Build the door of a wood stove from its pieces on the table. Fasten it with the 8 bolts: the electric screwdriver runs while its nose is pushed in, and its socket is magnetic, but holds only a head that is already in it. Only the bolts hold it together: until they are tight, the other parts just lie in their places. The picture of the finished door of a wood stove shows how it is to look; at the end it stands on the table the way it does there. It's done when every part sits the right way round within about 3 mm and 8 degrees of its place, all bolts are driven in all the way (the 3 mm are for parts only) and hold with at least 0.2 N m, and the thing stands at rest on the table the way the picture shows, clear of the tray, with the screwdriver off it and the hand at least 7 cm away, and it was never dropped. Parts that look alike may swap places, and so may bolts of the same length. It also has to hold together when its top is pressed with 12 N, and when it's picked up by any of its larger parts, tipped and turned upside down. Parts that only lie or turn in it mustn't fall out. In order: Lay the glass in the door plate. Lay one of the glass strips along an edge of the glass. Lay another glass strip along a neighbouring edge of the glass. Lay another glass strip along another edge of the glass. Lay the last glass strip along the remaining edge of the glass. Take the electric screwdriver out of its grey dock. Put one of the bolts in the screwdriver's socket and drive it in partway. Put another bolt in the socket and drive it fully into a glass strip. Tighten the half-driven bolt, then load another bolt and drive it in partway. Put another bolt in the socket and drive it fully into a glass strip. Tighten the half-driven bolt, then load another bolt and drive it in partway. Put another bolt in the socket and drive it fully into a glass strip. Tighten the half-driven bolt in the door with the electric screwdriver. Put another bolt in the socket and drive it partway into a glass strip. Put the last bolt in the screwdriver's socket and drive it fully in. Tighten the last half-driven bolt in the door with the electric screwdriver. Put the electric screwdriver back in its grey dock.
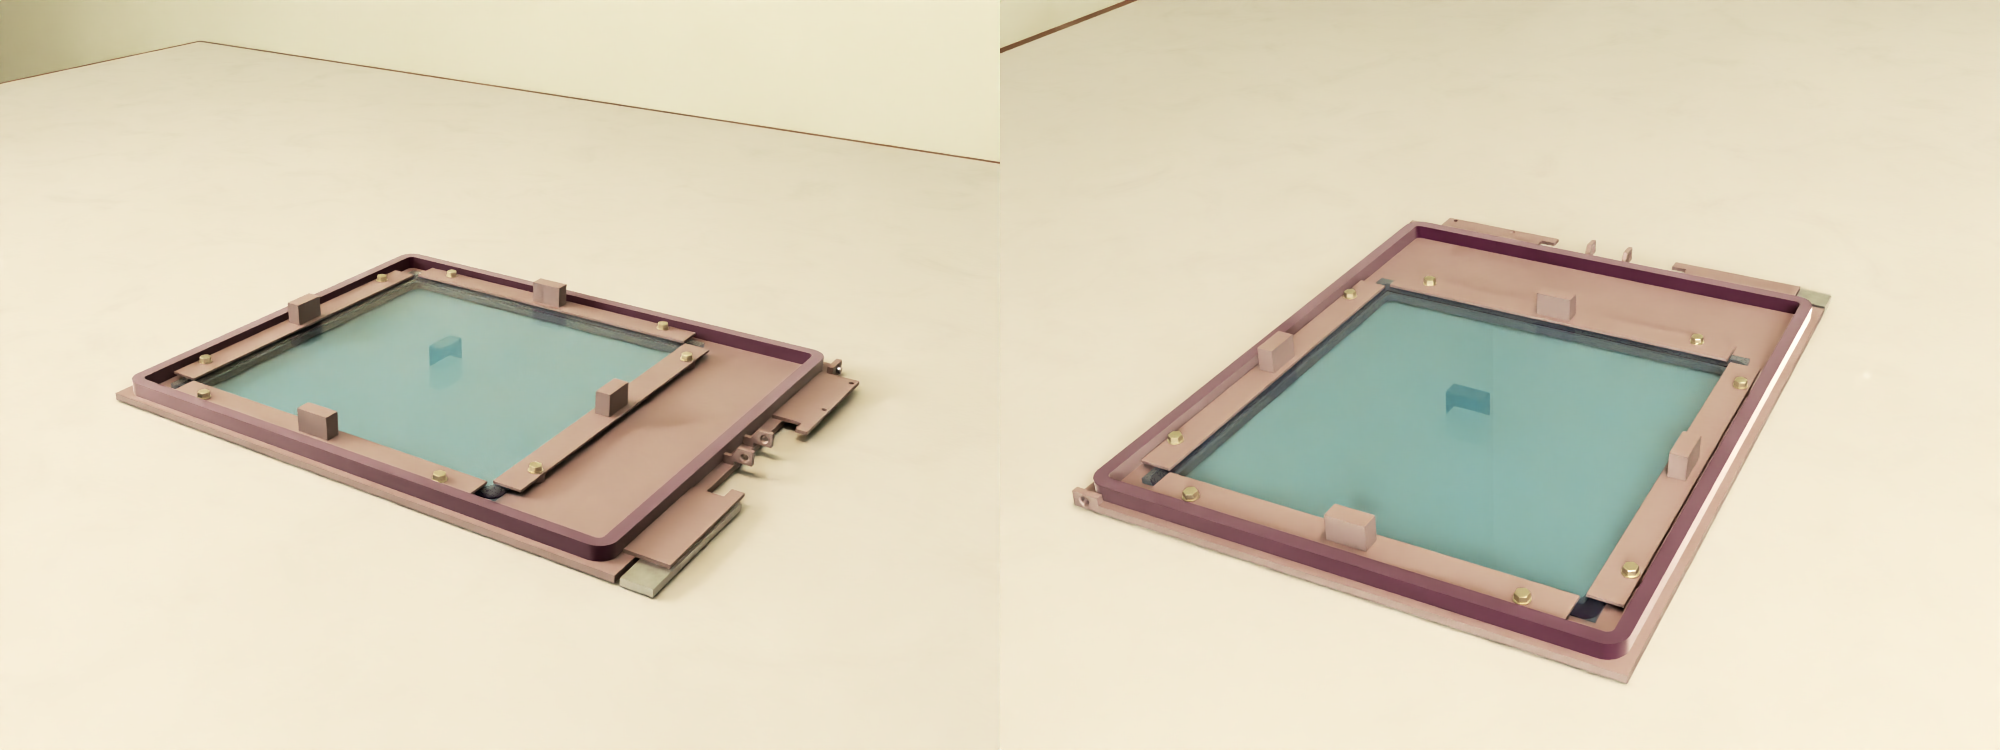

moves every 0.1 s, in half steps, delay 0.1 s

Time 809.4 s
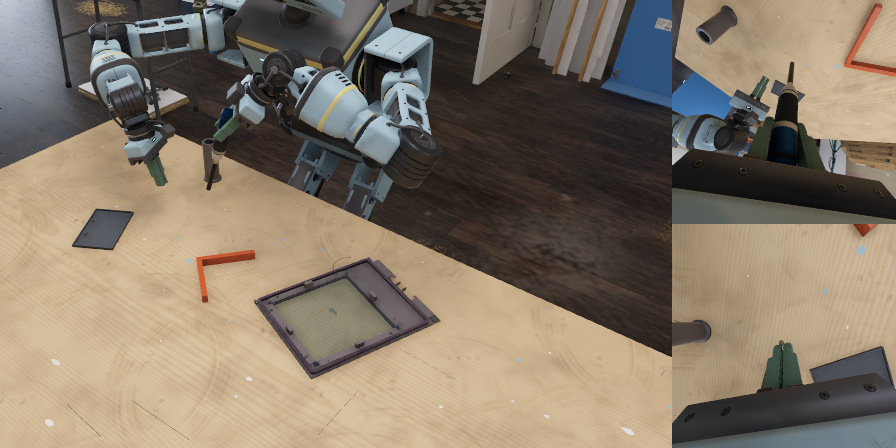C536 R406727593527596491472499404002e362670670 L443678571433574508506516402030e543669536

R559506475486516469500 L469506529501500504500
R551506475488506475500 L478516517
R538506482490500480500 L488522510
R525504486491500486500 L493516504
R517502493495500491500 L497510503
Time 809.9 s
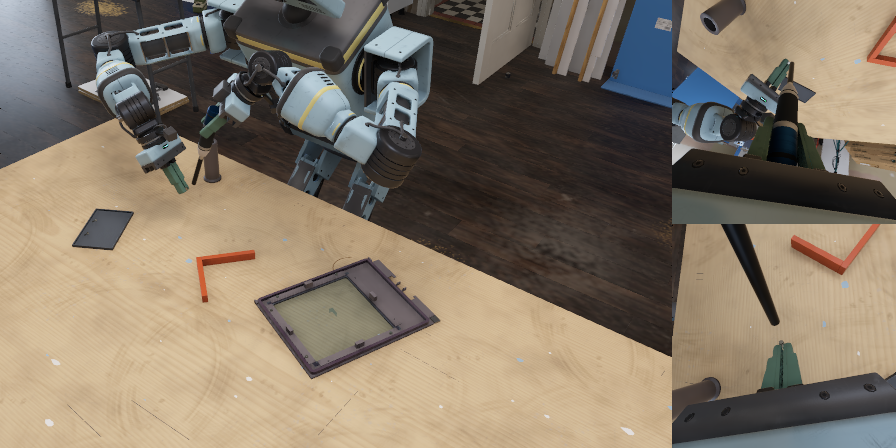C536 R419729587548585476456500410002e363678672 L435681578431572509506518402030e535670537

L498504501
R502500499
hold
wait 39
L501500502
L499502503
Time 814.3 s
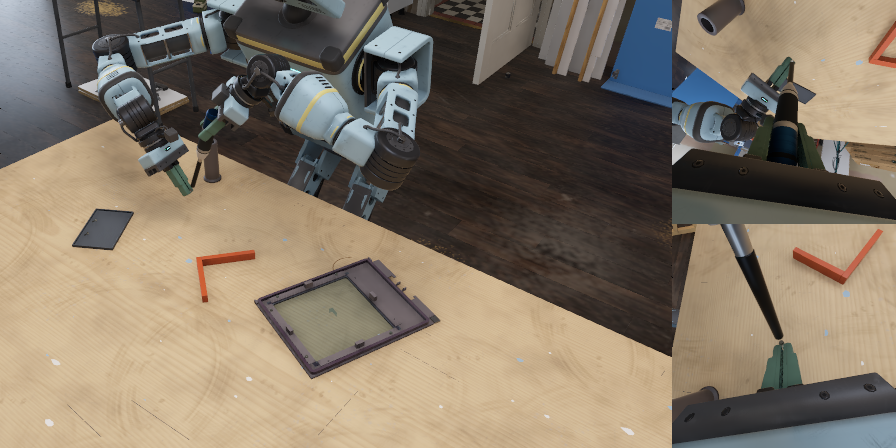C536 R421729586551582474456500410002e363680672 L434682578431572509506518402030e534671537

L498504501
L496506501
R500498500 L496508501
L499506503
L499504503
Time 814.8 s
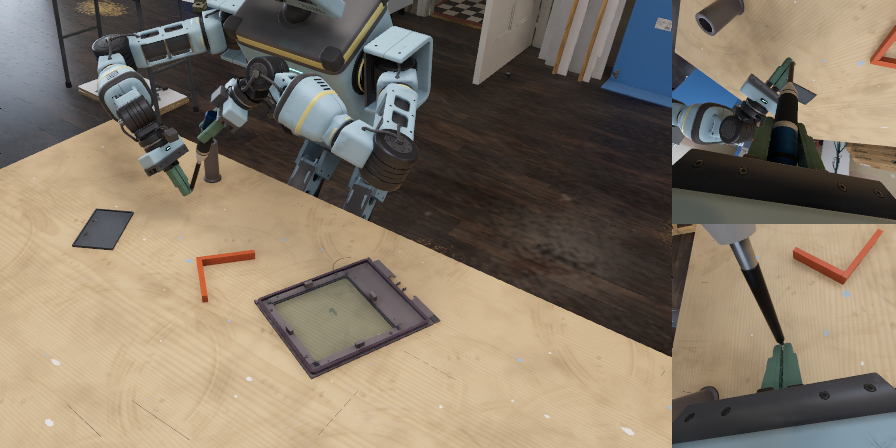C536 R421729586551582474456500410002e363680672 L434684578431572509506518402030e534672537

L499504503
L498504501
hold
L500502500
hold
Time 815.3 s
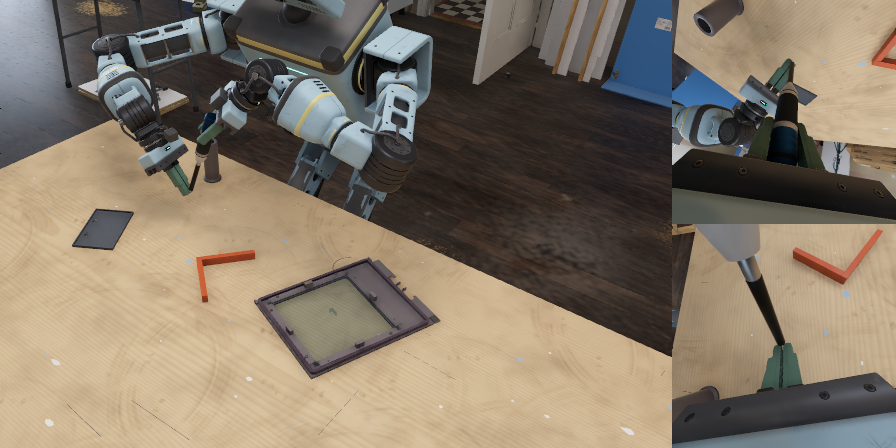C536 R421729586551582474456500410002e363680672 L433685579431572509506518402030e533673537

L500502500502496499500
L499502498505482496500
L499502498509468495500
L499502498511464494500
L501502496513464494500
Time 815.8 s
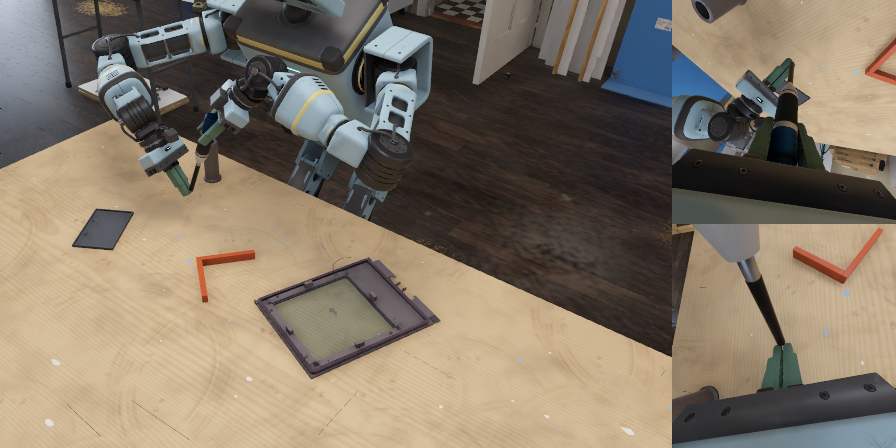C536 R421729586550583475456500410002e363680671 L433685578432573503518521404030e531672537

L501502497513464494500e478484503
L501502497511464494500
L502502499511464494500
L501502497513464494500
L501502497513464494500
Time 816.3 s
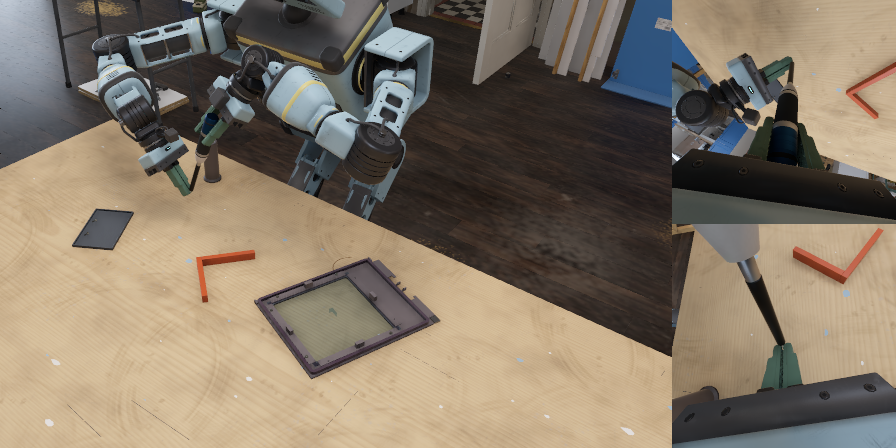C536 R421729586550582475456500410002e363680671 L434686577438577488553530421030e525669538

L501502497511464494500
L502500499511466494500
L502500499513464494500
L504502499513464494500
L504502499513464494500
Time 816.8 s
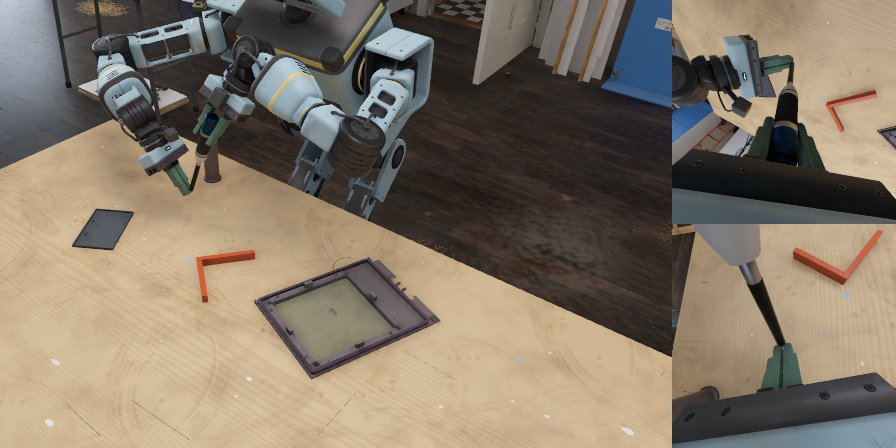C536 R421729586551582474456500410001e363680671 L434686577449583477578534447030e517667540

L504502499511466494500e475484508
Re498496501 L503500501509470495500e482474508
L502498499507482496500
hold
hold
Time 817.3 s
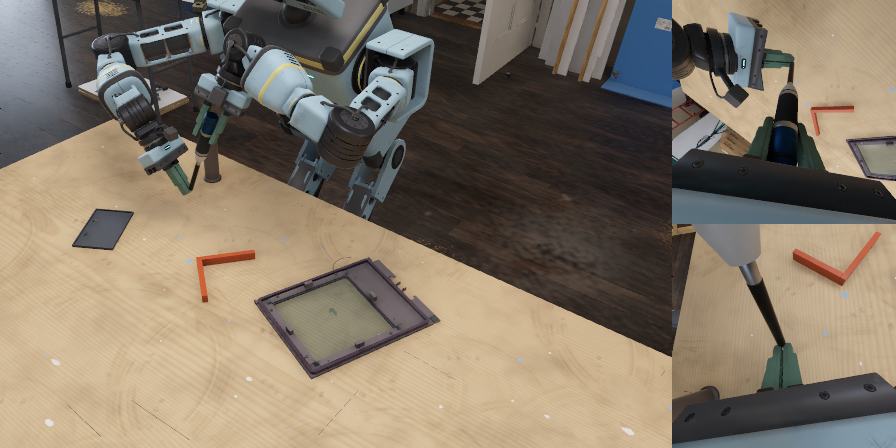C536 R421729586551582474456499410002e363679671 L435686577458587472589534471030e512663542

hold
hold
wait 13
R500502500500500500515
R500502500500500500508
hold
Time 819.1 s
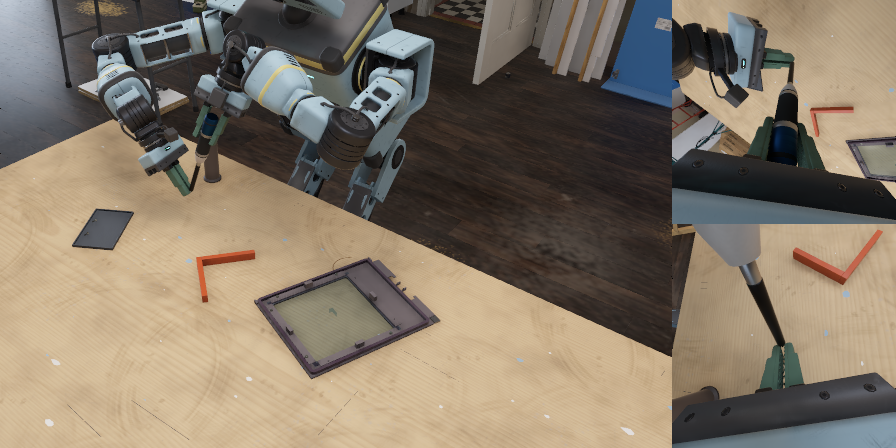C536 R421729586551582474456499410011e363680671 L435687576458587473589534470030e512663542

hold
hold
hold
hold
hold
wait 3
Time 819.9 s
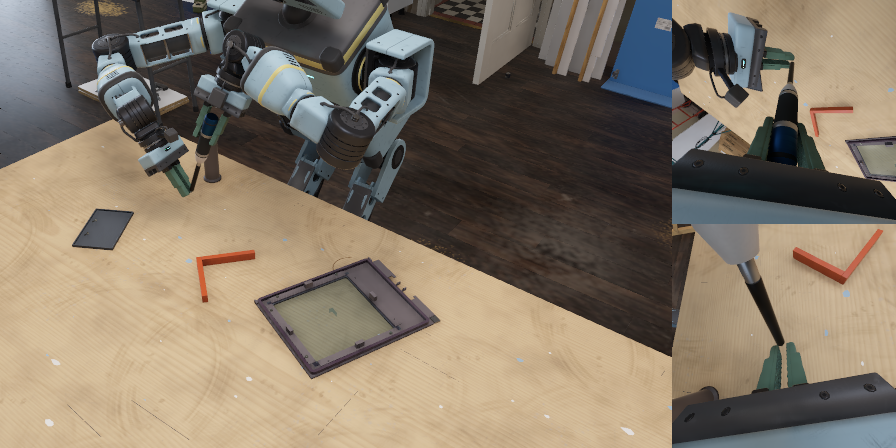C536 R421729586551582474456500410009e363680671 L435686576459587473589533470030e512663542

hold
hold
hold
hold
hold
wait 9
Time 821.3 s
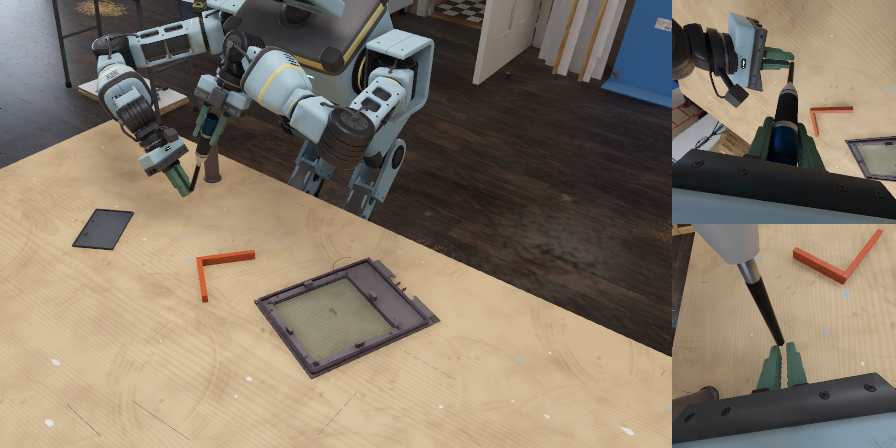C536 R421729586551582474456500410009e363680671 L435687576459587473589533470030e512663542

hold
hold
hold
hold
hold
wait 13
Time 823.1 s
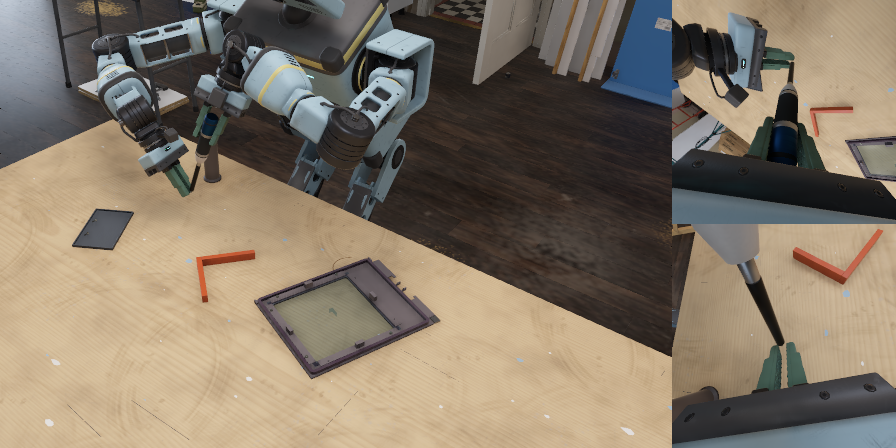C536 R421729586551582474456500410009e363680671 L435687576459587473589533470030e512663542

hold
hold
hold
hold
hold
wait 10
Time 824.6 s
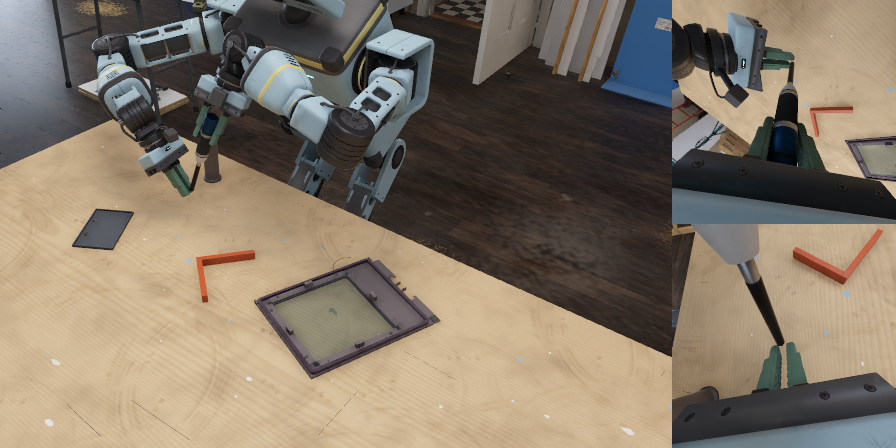C536 R421729586551582474456500410009e363680671 L435687576459587473589533470030e512663542

hold
hold
R489500506 L505490496
R471502515 L512472490500502500500e517474495
R447504519501506504491 L524466471497508499500
R423506516506512511500 L541478443497516497500e572488477
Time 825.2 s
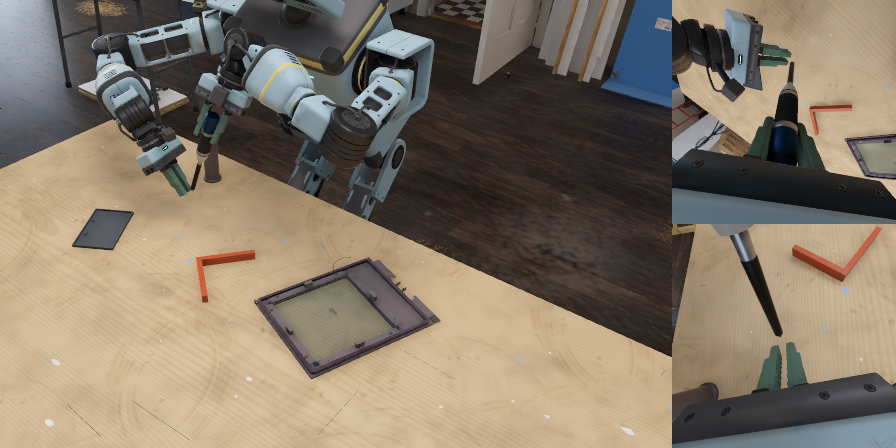C536 R419729587551582474456499410009e362680674 L436685576459587473589533470030e514661542

R405508505512524517500e491476519 L550496421496524495500
R394510492519536526500 L556504411496528495500
R388506479522542531500 L555504409494528494500
R391514480529544531500 L556512411495528491500
R395508479527544527500 L554508412494528494500
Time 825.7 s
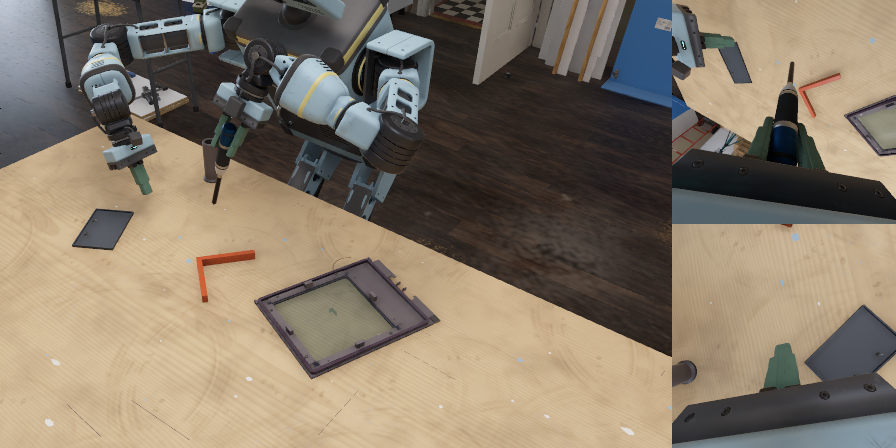C536 R393732588529593475435500424000e361674676 L449683556458588479582528450030e537662536

R404508482529540524500 L556508411494528495500
R416508487528534521500 L558508410492528496500
R429508489522530516500e518484450 L557506408492528494500
R445518492518524511500 L555508409492528494500
R462528493513516507500 L553506408492528496500
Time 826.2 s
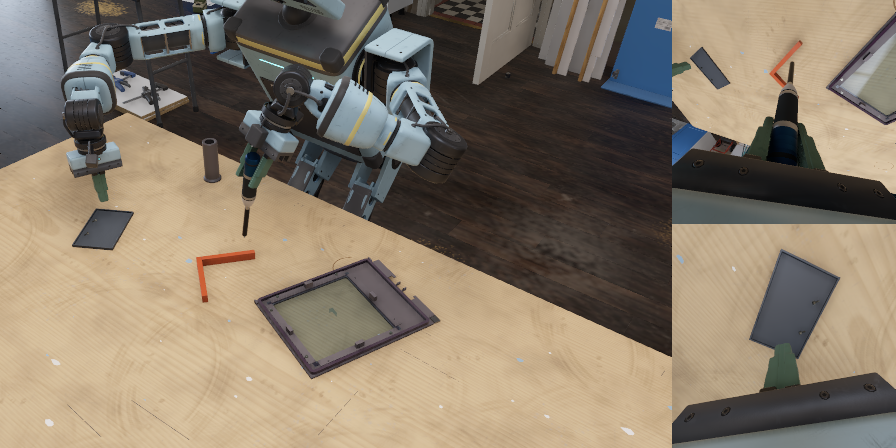C536 R370734584505600492414500449000e365669664 L463685534457589485569521431030e558667537

R482534497508508504500 L553508408492530496500
R493526498 L553506410492530496500
R498518501 L554508412491528497500e523498505
L556508411491528497500
L556508411491528497500
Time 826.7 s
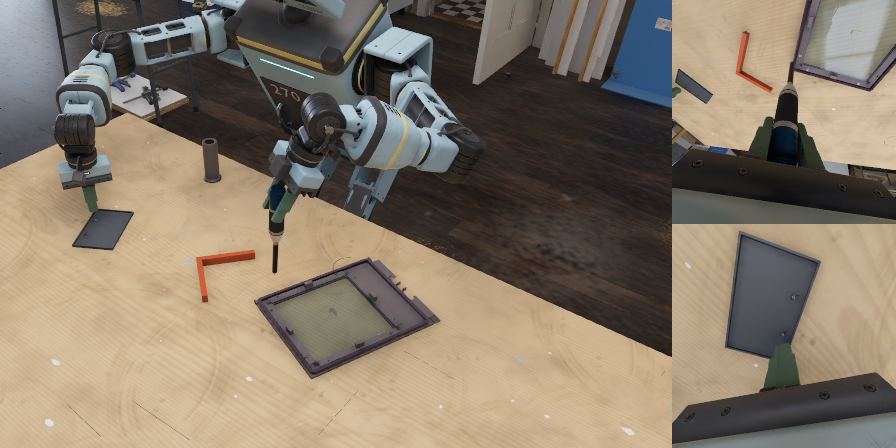C536 R363741582500600500409500458000e367672658 L479688507457590491546513412030e567668540

L556506411491530499500
L554508412491528499500
L552508412491528499500e477490495
L547506418491526499500
L542506428491522499500
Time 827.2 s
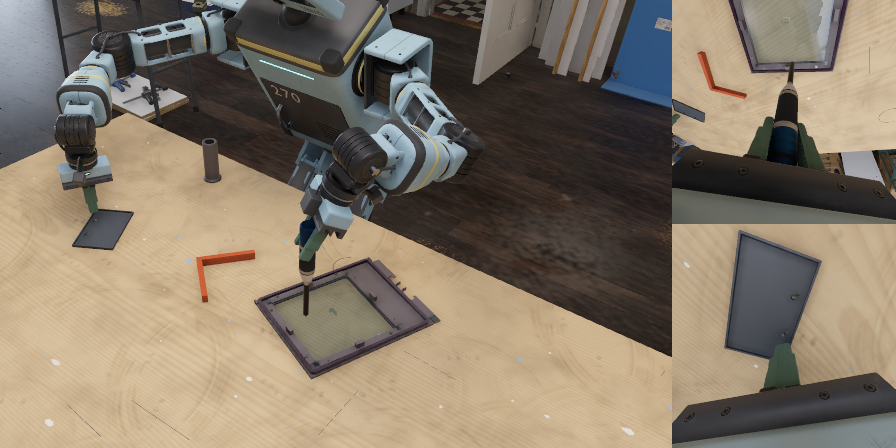C536 R363741583500600500409500458000e367672659 L493690483457590496521505402030e565668539

L533514445494518500500
L524522463494512500500
L514526479496506499500
R500500500 L504524492
L499514498500502500500
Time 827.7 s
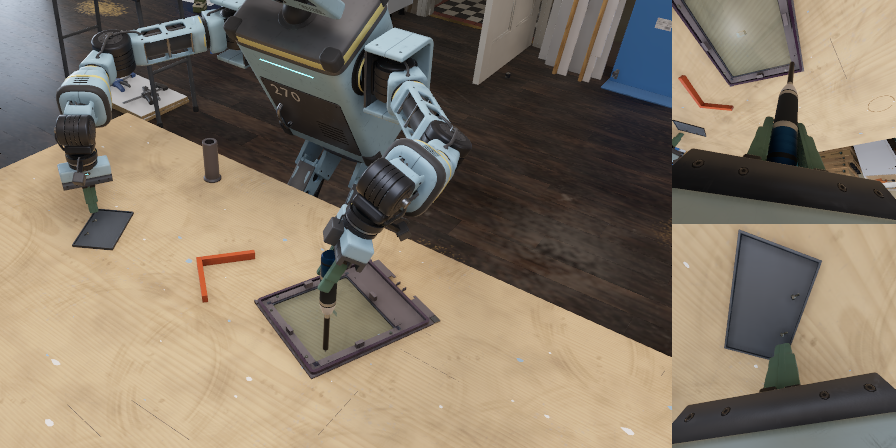C536 R363741582500600500409500458000e367672658 L502695469456590497507500400030e559667538

L498506501
hold
hold
hold
hold
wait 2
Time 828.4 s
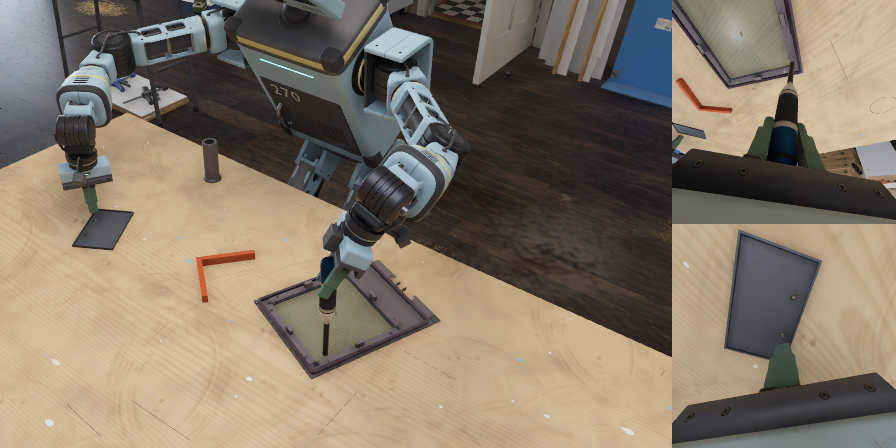C536 R363741582500600500409500458000e367672658 L502697469456590497506500400030e558668537

hold
hold
hold
hold
hold
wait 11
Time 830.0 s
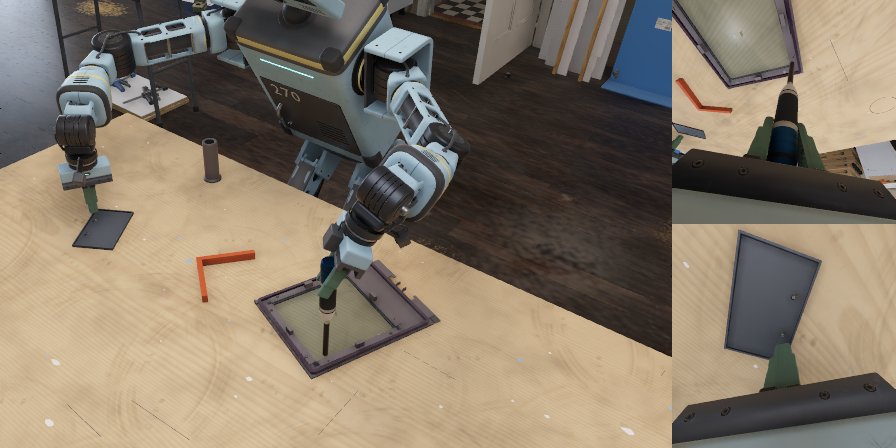C536 R363741582500600500409500458000e367672658 L502697469456590497506500400030e558668537

hold
hold
hold
hold
hold
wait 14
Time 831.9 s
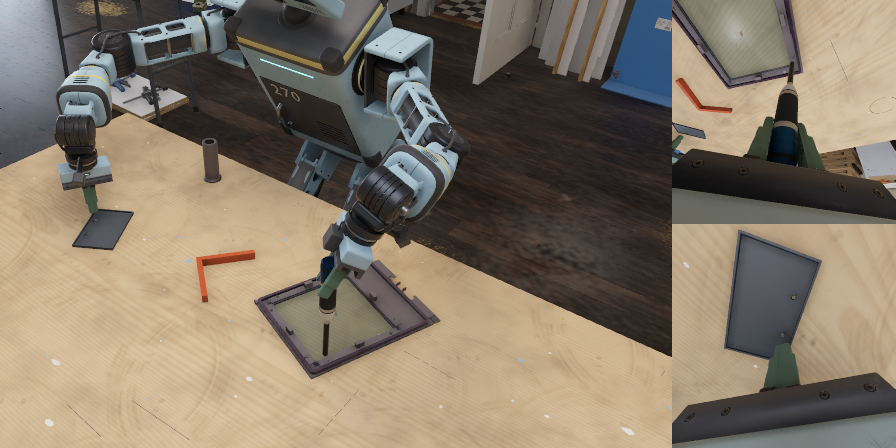C536 R363741582500600500409500458000e367672658 L502697469456590497506500400030e558668537

hold
hold
hold
hold
hold
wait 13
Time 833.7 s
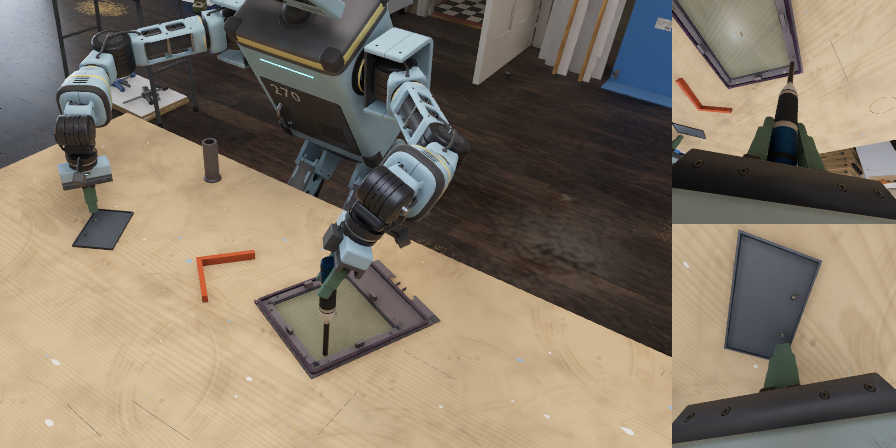C536 R363741582500600500409500458000e367672658 L502697469456590497506500400030e558668537

hold
hold
hold
hold
hold
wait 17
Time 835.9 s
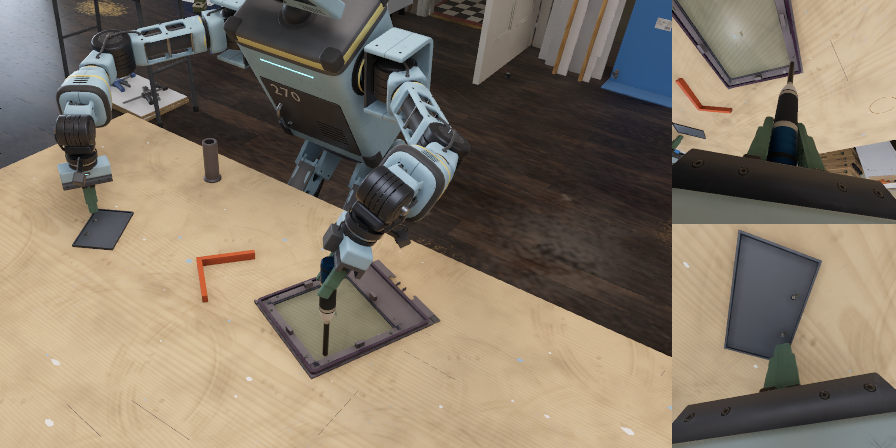C536 R363741582500600500409500458000e367672658 L502697469456590497506500400030e558668537

hold
hold
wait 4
L503500501
L504504501
L504506501
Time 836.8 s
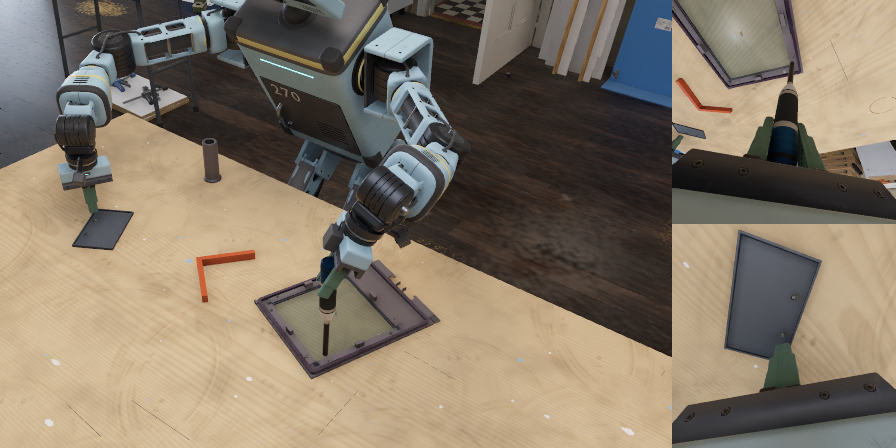C536 R363741582500600500409500458000e367672658 L502697469456590497506500400030e559668537

L505506503
L505504503
L505504503
L503504501
hold
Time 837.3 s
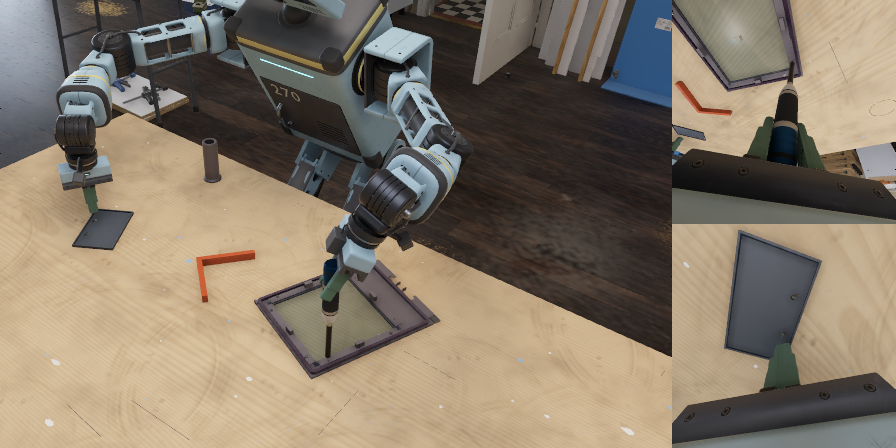C536 R363741582500600500409500458000e367672658 L503699469456590497506500400030e560669538

L500502500
L500504500
hold
L502500499
L502500499
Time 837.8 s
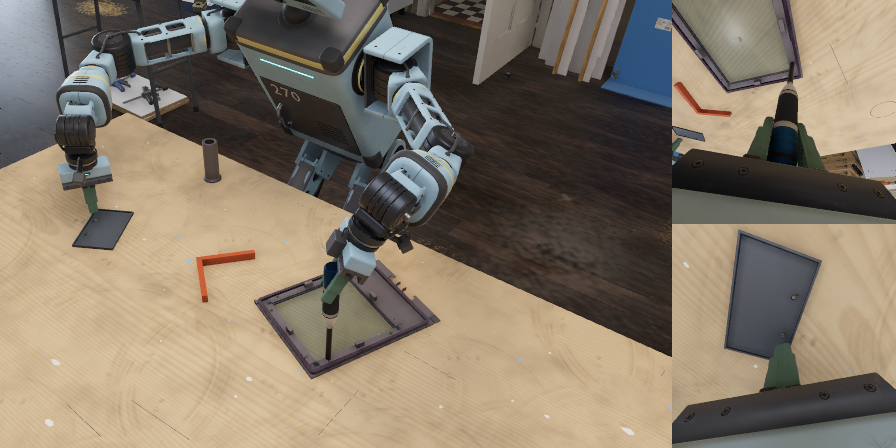C536 R363741582500600500409500458000e367672658 L503701469456590497506500400030e560669538

L502502499
L500502500
hold
L500500500
L500500500
L500500500
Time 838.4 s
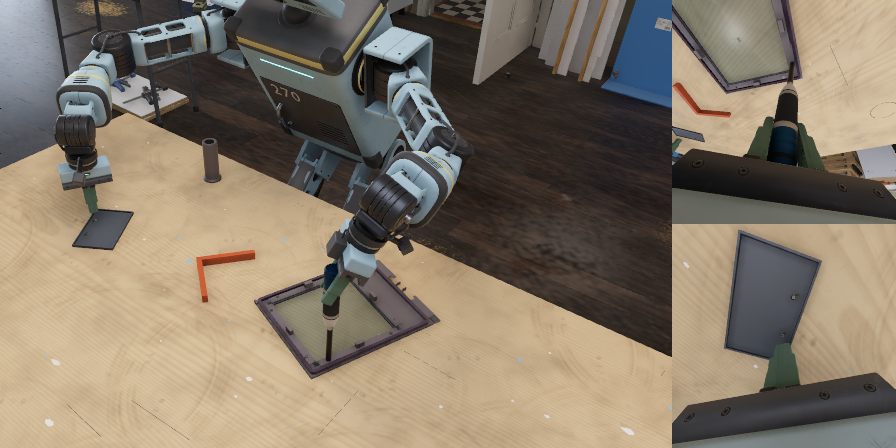C536 R363741582500600500409500458000e367672658 L503701469456590497506500400030e561670538

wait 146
R500504500 L500502500
R500510500 L500506500
R500514500 L500510500
R499514498 L500514500
R499512498
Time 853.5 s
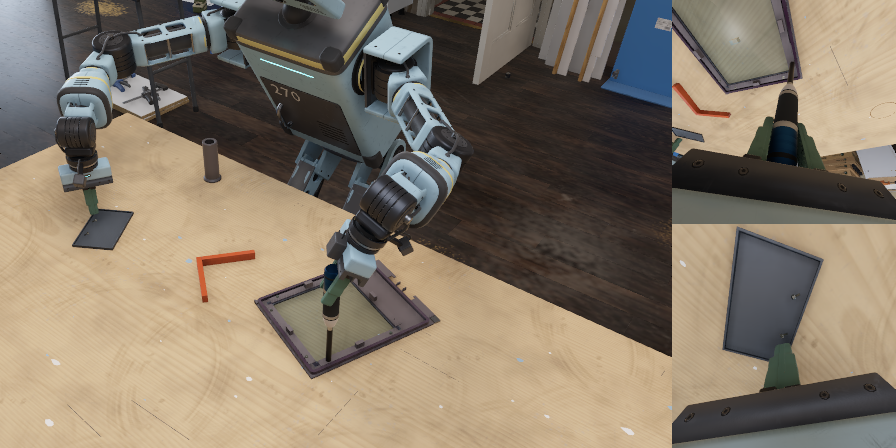C536 R363742583500600500409500458000e367673658 L503702469456590497506500400030e561670538

R498510501 L500512500
R498508501
hold
R503502495
R504500492 L499512498
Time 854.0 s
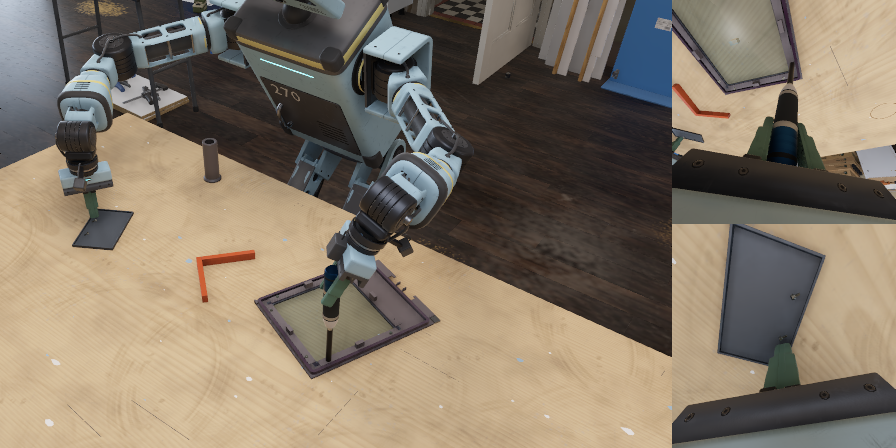C536 R363745583500600500409500458000e367674658 L503702469456590497506500400030e561670538

R503500491
R503500491
R505500488
R505500488 L500512500
R503500491
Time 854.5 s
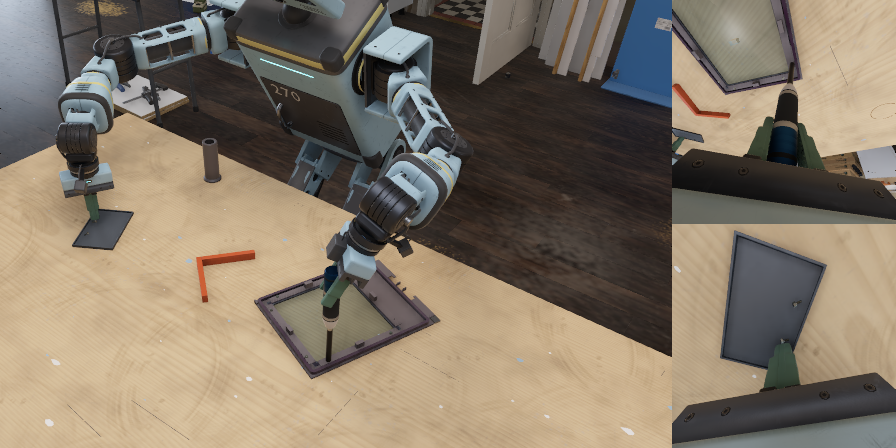C536 R364745580500600500409500458000e369675656 L503703469456590497506500400030e560670538

R502500493
R501496497
R498490501
R495480506
R496472508 L500512500
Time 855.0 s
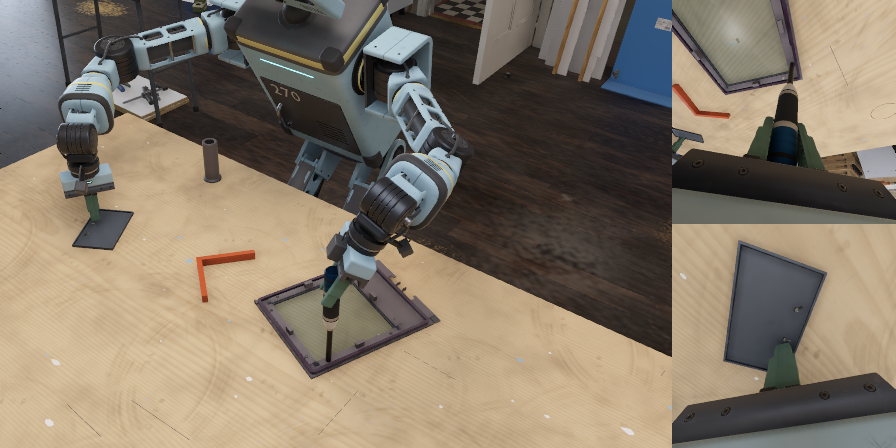C536 R365744579500600500409500458000e369674655 L503703469456590497506500400030e561670538

R499472509e491478511
R498478507 Le500498500
R497488503e497490505
hold
R501504502
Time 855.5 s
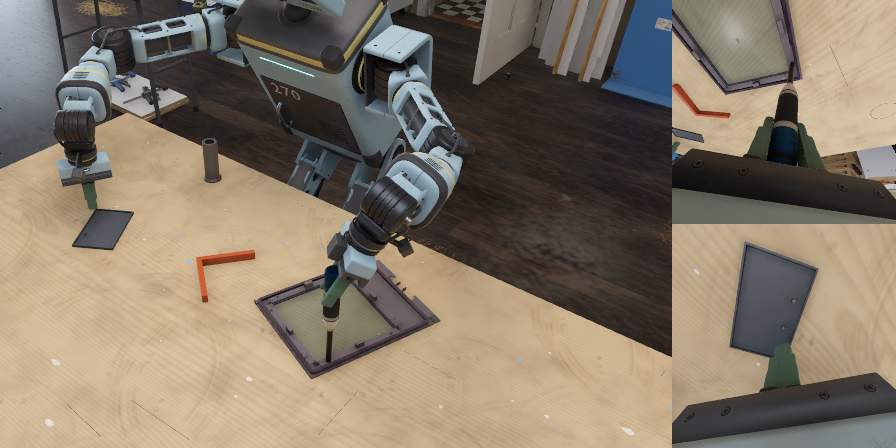C536 R364737581500600499409500458000e367670657 L503703469456590497506500400030e561670538

hold
L499512498
hold
hold
L500512500
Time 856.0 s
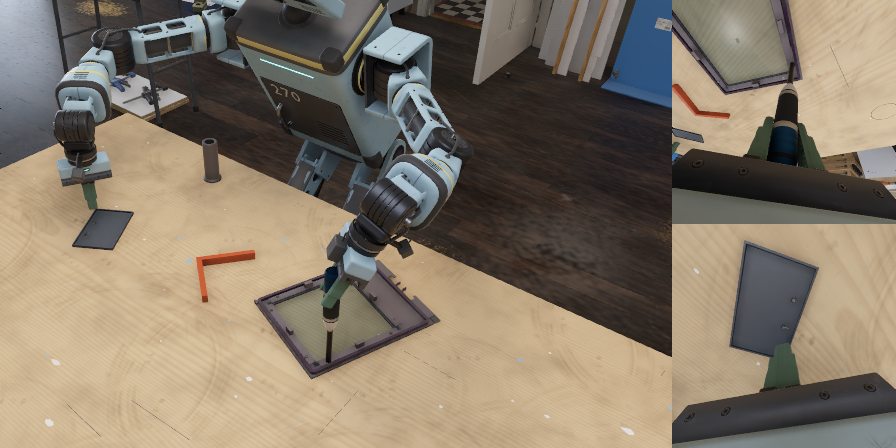C536 R364737581500600500409500458000e367670657 L503703469456590497506500400030e561671538

hold
hold
hold
hold
hold
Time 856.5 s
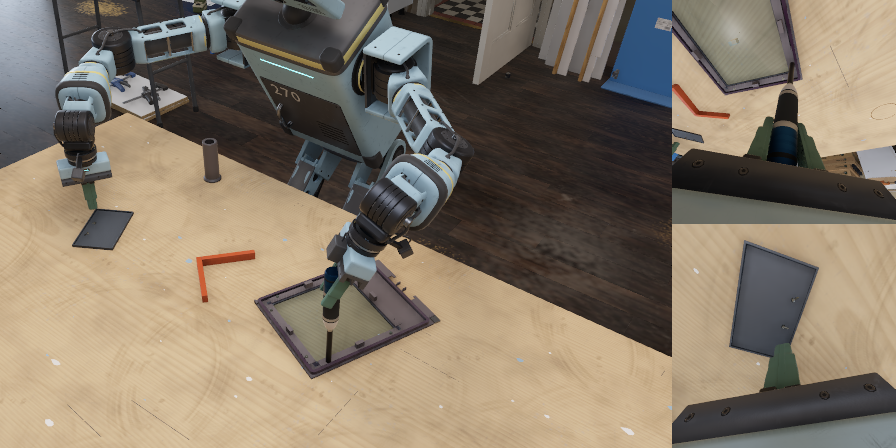C536 R364738581500600500409500458000e367670657 L503703469456590497506500400030e561671538

hold
hold
hold
hold
hold
